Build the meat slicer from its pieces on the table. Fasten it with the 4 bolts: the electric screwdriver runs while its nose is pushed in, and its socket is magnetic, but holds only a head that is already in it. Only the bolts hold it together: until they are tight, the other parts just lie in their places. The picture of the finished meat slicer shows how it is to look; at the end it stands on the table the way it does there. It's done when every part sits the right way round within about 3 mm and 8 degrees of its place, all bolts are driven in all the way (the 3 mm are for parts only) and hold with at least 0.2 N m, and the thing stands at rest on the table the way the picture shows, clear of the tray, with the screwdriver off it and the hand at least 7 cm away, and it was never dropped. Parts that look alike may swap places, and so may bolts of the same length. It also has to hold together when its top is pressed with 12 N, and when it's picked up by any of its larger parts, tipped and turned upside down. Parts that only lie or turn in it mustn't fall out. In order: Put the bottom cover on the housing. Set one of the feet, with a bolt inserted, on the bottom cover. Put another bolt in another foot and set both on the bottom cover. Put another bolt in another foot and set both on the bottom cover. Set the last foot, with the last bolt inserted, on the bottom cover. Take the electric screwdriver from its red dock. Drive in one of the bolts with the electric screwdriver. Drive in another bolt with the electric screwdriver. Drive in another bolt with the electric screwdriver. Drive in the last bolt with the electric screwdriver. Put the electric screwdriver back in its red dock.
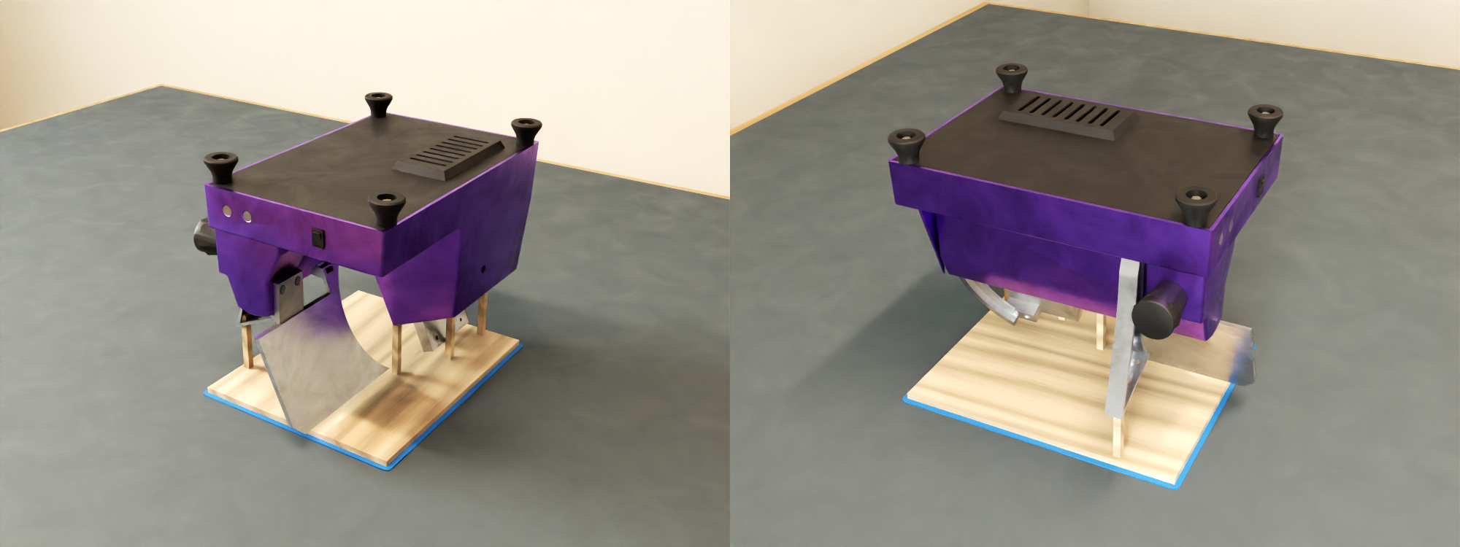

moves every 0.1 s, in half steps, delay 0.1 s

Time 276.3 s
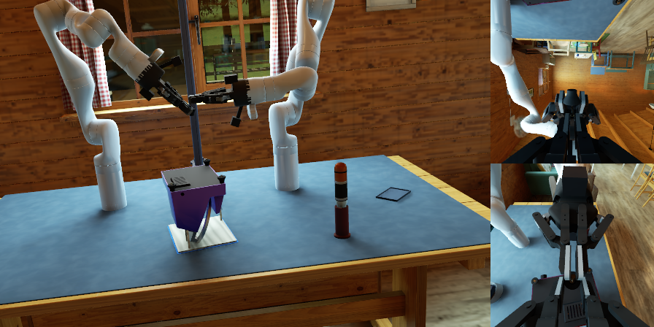C516 R453552585565575508512500401023e352478641 L459544586401504490510502401006e557485648

L508494499
hold
hold
hold
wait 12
L496502500
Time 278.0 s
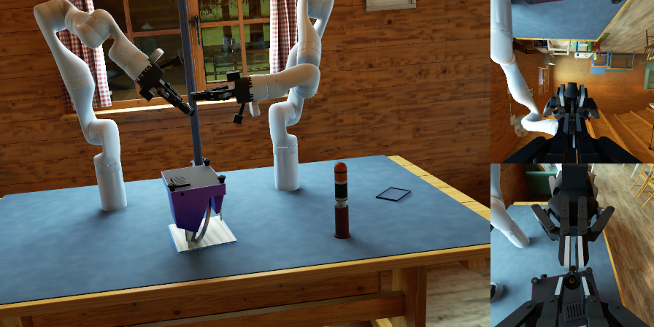C516 R453552585565575508512500401023e352478641 L461543586401504490510502401006e557485650

L494506499
L492508501
L492510501
L496510500
L500508500
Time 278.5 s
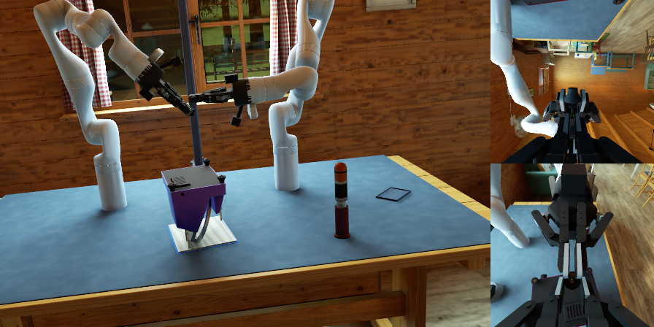C516 R453552585565575508512500401023e352478641 L459544587401504490510502400006e557485648

L500508500
L498508500
L500506500
L500506500
hold
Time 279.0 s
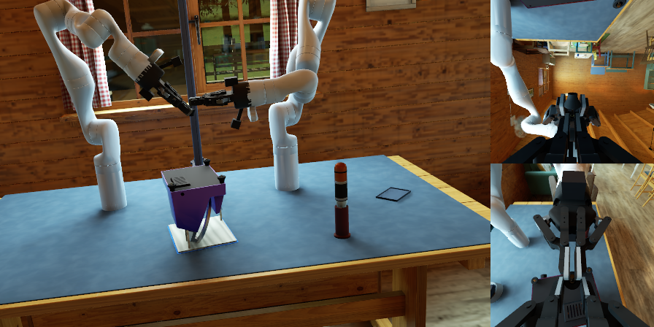C516 R453552585565575508512500401023e352478641 L459546587401504490510502401006e557486647

hold
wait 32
L500500500500500500514
L500500500500500500504
hold
hold
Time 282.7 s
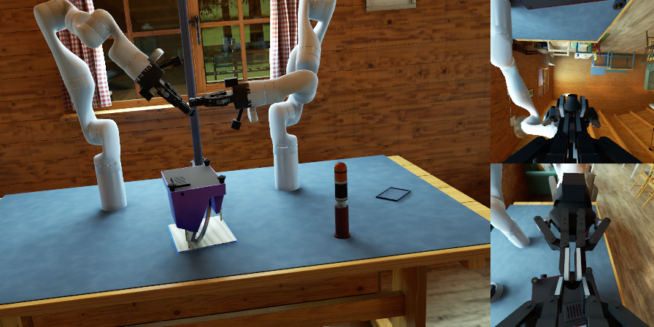C516 R453552585565575508512500401023e352478641 L459547587401504490510502401007e558486646

hold
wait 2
L502500500
L508498501
R498502502 L518498500
R498504504500498500500 L526498501
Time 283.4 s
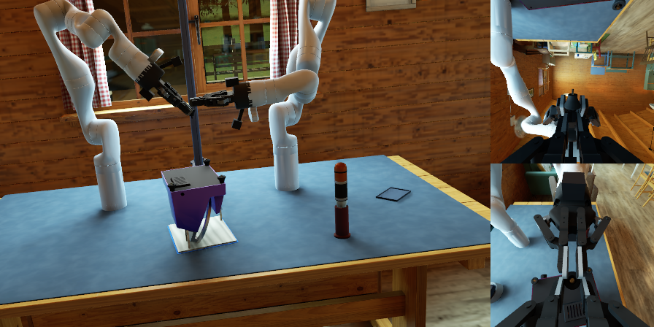C516 R453552585565575508512500401023e352478641 L460546587401504490510502401010e558486647

R487514508500490500500 L540496503
R474530515500482500500 L554494505500500500504
R457550521500472498500 L570494505502498500500
R446566530500460498500 L580494508506498501500
R435576534500454500500 L582500506516496500500
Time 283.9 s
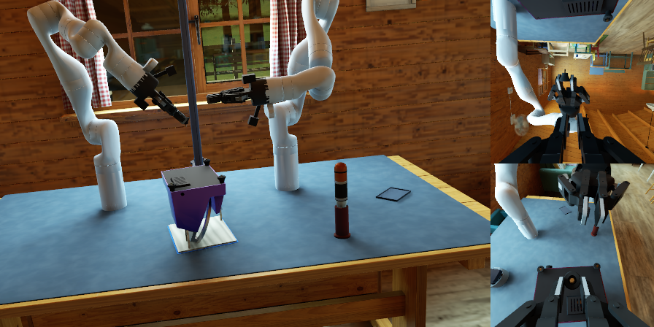C516 R447560588564575518528499404023e348480637 L474545588401504489511503401014e561485651

R429578540500452502500 L578508506528492499505
R428576541500452502500 L568518506540488499500
R427574539500452502500 L560526505550484500506
R433572534500454502500 L552532504558480501500
R440570527500458502500 L548532502560478501504
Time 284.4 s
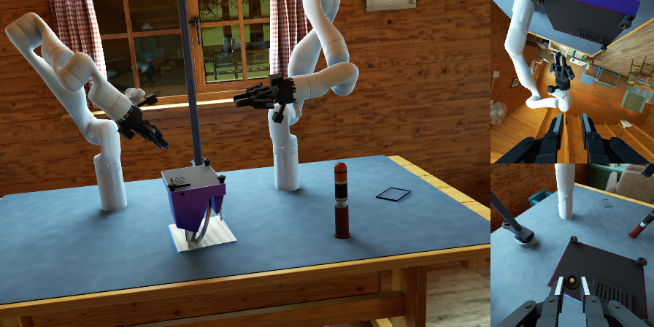C516 R429580598551575542566498425023e338490621 L492549589402510480522536409025e563484658

R455562519500468502500 L548532502558478501500
R472548511500480502500 L550532502556476503506e478490513
R487532506498490502500 L550530500556474505500
R496520501 L547528498554474507505
R500514498 L549530498553472509500e483494506
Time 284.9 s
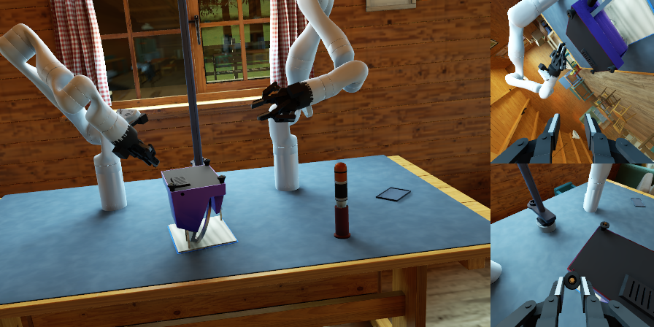C516 R421593602540576551580498440023e334498610 L505558590408521467536577447041e559481663

R502510496 L550532502553470511505
L550534502553470511500
L550536500553468513505
L548536500551466514500
L548534502549466514504
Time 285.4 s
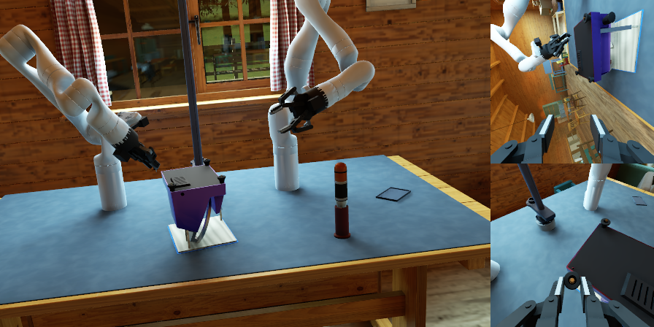C516 R421594602540576551580498440023e334499609 L519567590416530454534594501052e557480665

L548534502548464516500
L550534502548464518504
L550534502546462520500
L550532500544462520500
L548532500544460522500
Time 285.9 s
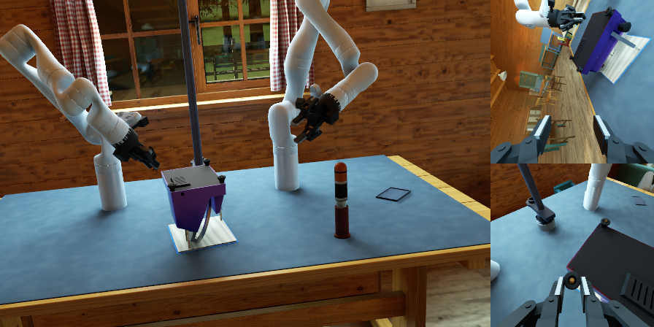C516 R421594602540576551580498440023e334499609 L533577590429540442505585553060e557480666

L548530500541460523500
L548530500539458523500
L551528498539458525505
L549528498537458527500
L548532500535456527500
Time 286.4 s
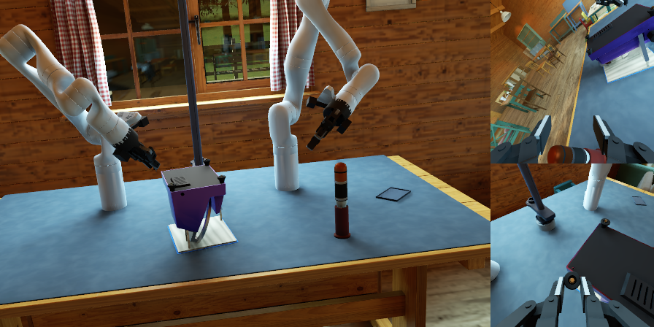C516 R421594602540576551580498440023e334499609 L545584590441547435468560573060e557480666

L548534502533454526500
L552534502531454528497
L554534503531454530500
L552534502528454532500
L546532500525456529500
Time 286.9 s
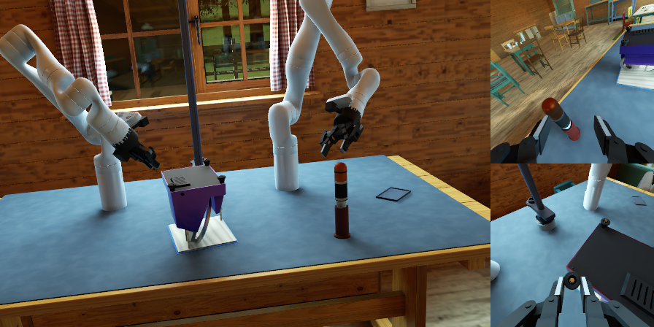C516 R421594602540576551580498440023e334499609 L559593591456554428426524563062e560481665

L541530497521460525500
L530528490516470518500
L514524484511480511500
L502520480505488507500
L494516481
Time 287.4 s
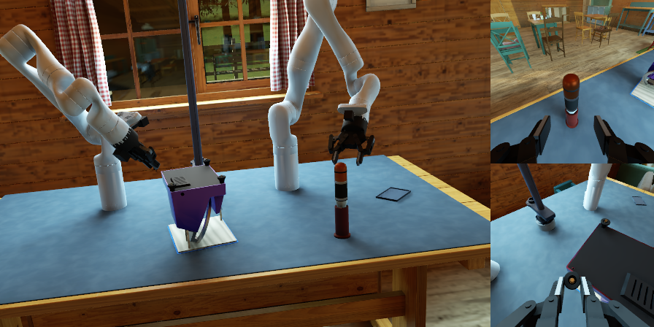C516 R421594602540576551580498440023e334499609 L566600588466558425409501542062e563483661

L492512485
L493506489
L497504496
hold
hold
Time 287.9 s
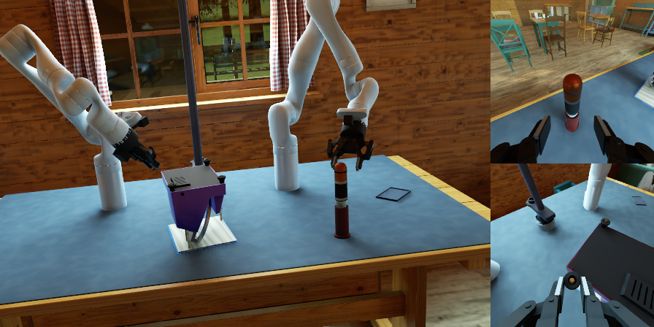C516 R421594602540576551580498440023e334499609 L565603585467558425409500540062e564484658

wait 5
L500502498
L499504494
L495508489
L490514481
L488520470
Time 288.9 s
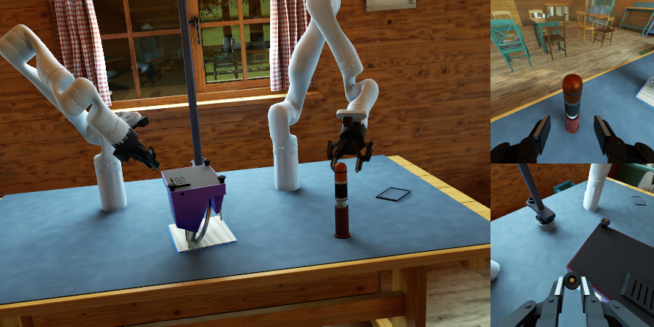C516 R421594602540576551580498440023e334499609 L564604583467558425409500540062e565485657

L484524466
L484526464
L486526466
L488524470
L489520474
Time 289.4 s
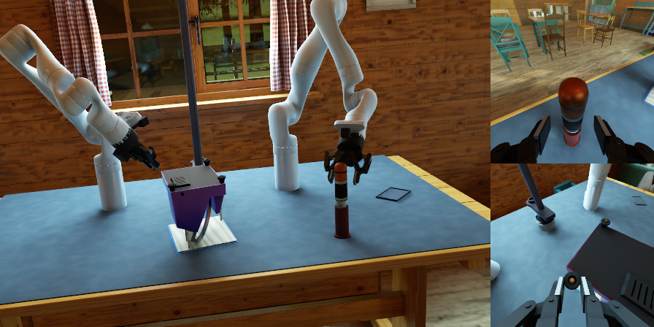C516 R421594602540576551580498440023e334499609 L561611575467558425409500541062e567489648

L491518477
L494512483
L493508489
L497504494
hold
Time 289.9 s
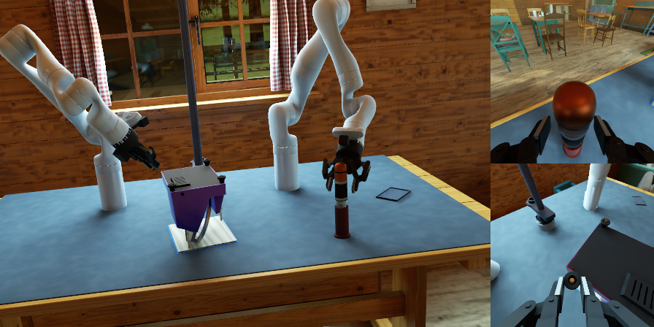C516 R421594602540576551580498440023e334499609 L558614570467558425409500541062e568492643

hold
L500500502500500500460
L500500502500500500460
L500498500500500500460
hold
L500500500500500498460
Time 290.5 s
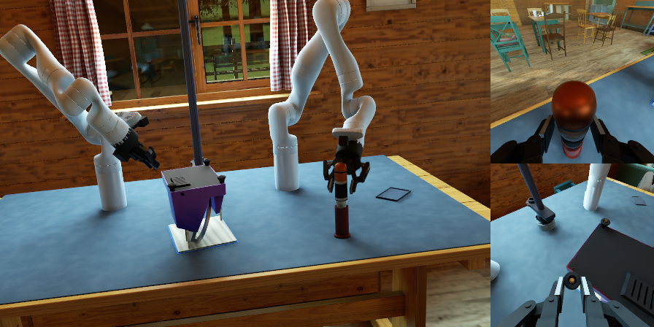C516 R421594602540576551580498440023e334499609 L558614570467558425409500540041e568492642

hold
hold
L502500500500500500500
hold
hold
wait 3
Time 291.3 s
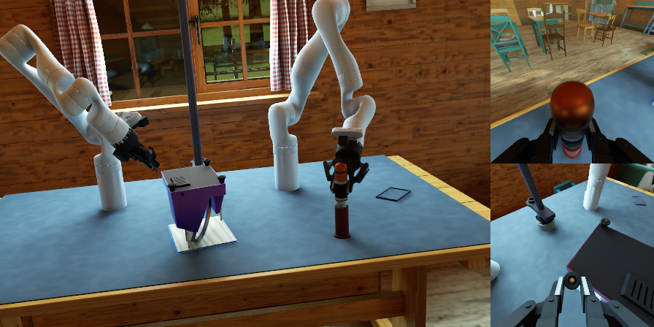C516 R421594602540576551580498440023e334499609 L558614570467558425409500541035e568492642

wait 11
R502500502
R505502507
R509504511
R516506516
R518506520
R516508520500500502500
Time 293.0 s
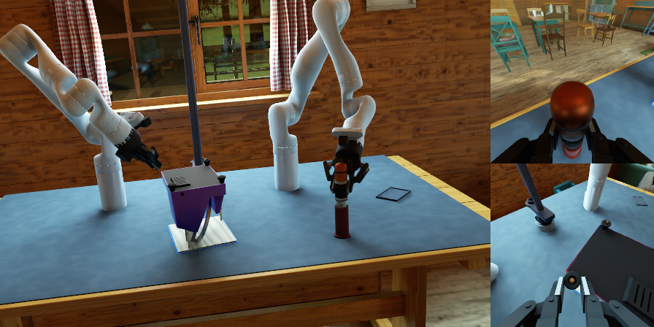C516 R423595604540576551580498440023e335498609 L558614570467558425409500541035e568492642

R511508511
R505510507
R500510500
R500510500
R500508500
